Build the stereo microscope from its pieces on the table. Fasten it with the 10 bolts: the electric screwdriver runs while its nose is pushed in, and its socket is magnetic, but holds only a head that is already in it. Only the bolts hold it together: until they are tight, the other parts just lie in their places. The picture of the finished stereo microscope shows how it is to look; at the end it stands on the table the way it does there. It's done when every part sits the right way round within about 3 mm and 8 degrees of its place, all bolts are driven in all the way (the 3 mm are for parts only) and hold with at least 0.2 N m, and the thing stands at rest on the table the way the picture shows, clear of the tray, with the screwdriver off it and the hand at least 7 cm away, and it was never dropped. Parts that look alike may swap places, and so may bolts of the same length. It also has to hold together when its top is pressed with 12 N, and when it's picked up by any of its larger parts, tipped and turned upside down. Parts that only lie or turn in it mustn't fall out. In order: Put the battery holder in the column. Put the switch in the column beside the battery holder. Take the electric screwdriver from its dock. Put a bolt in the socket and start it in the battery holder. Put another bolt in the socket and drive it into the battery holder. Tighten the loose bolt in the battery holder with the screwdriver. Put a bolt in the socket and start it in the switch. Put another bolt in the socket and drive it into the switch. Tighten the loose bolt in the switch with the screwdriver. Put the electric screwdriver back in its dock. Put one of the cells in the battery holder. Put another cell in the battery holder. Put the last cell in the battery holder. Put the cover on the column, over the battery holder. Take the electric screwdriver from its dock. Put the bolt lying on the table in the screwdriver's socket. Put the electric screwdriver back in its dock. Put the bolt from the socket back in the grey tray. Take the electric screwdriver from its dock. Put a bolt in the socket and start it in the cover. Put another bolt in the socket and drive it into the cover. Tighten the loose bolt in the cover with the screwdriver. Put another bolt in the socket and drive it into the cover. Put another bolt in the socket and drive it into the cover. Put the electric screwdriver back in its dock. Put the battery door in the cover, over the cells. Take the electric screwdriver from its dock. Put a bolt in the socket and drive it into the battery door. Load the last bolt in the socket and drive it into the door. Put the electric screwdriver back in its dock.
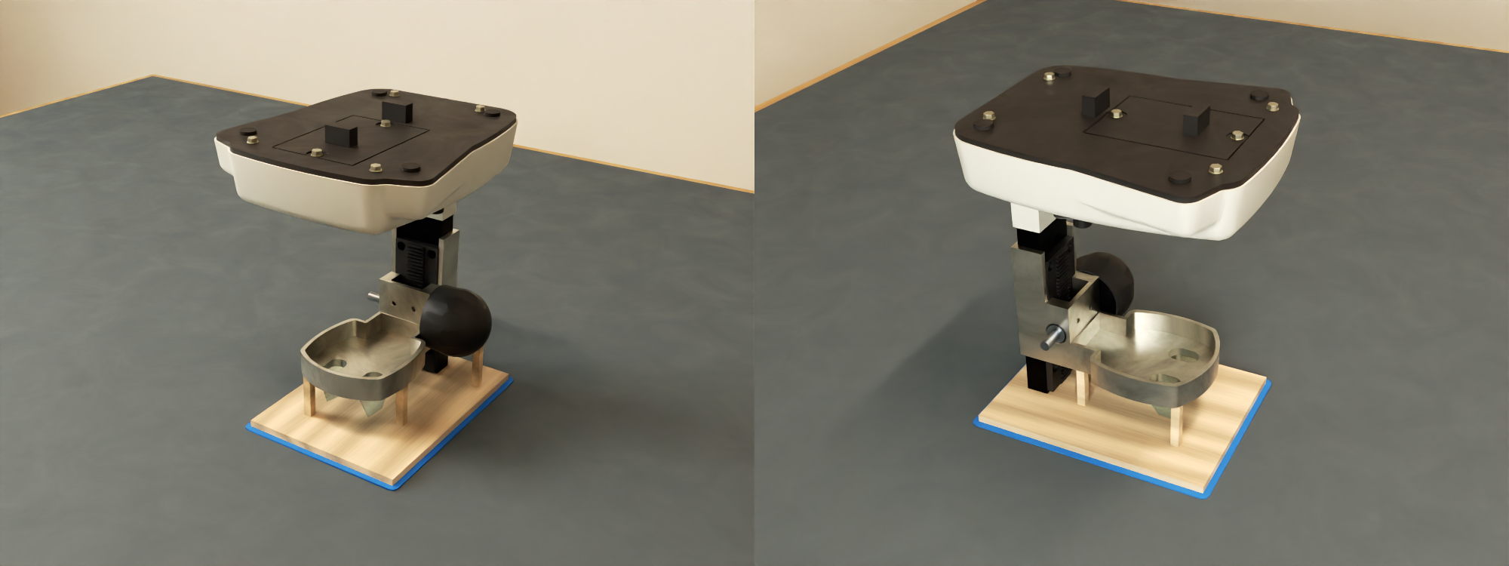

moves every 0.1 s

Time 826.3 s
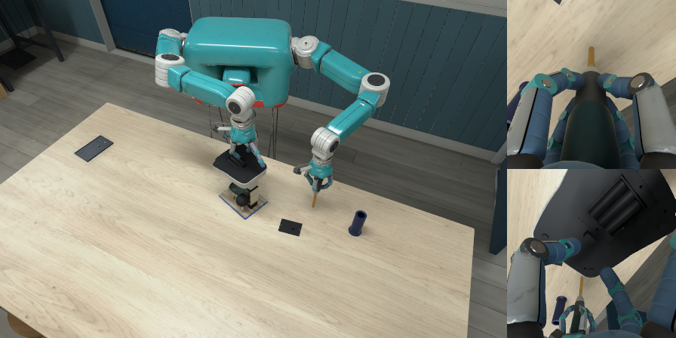C547 R488700456500600501574500568032t500477623i596500608m500522623r404500608e429646499 L553731445501600500410501544022t500517623i517500622m500481623r482500623e601668498

Li470502480m498535474r532502479
Li470502480m498535474r532502479
Li470502480m498535474r532502479
Li470502480m498535474r532502479
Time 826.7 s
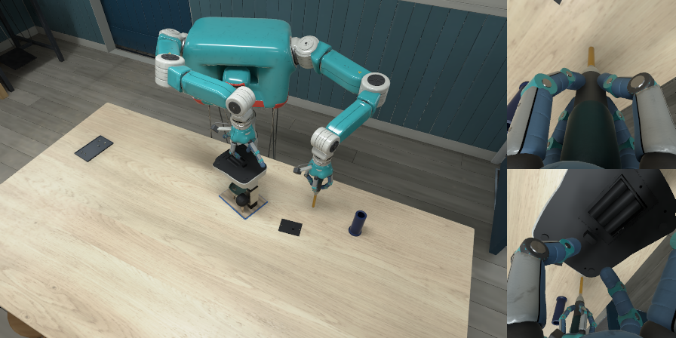C547 R488700456500600501574500568032t500477623i596500608m500522623r404500608e429646499 L553731445501600500410501544022t500517623i517500622m500481623r482500623e601668498

Li470502480m498535474r532502479
Li470502480m498535474r532502479
Li470502480m498535474r532502479
Li470502480m498535474r532502479
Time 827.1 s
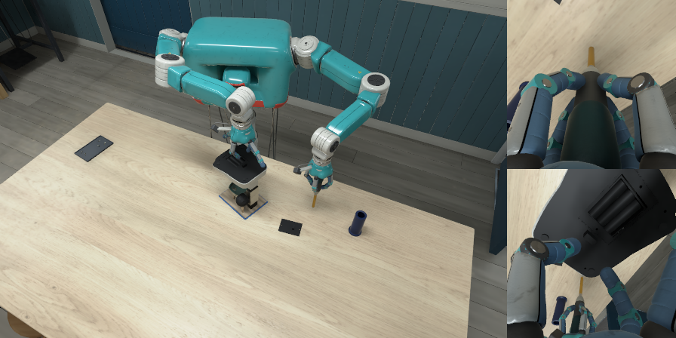C547 R488700456500600501574500568032t500477623i596500608m500522623r404500608e429646499 L553731445501600500410501544022t500517623i517500622m500481623r482500623e601668498

Li470502480m498535474r532502479
Li470502480m498535474r532502479
Li470502480m498535474r532502479
Li470502480m498535474r532502479
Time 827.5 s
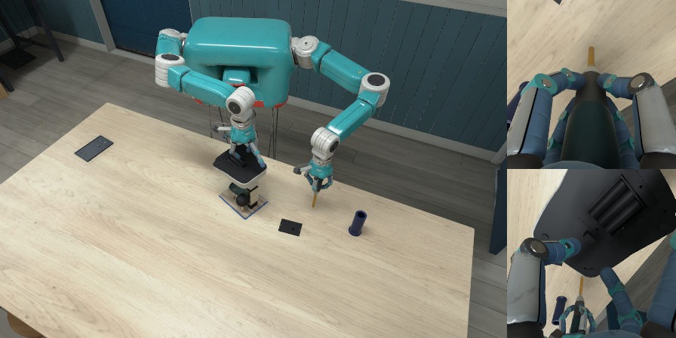C547 R488700456500600501574500568032t500477623i596500608m500522623r404500608e429646499 L553731445501600500410501544022t500517623i517500622m500481623r482500623e601668498

Li470502480m498535474r532502479
Li470502480m498535474r532502479
Li470502480m498535474r532502479
Li470502480m498535474r532502479
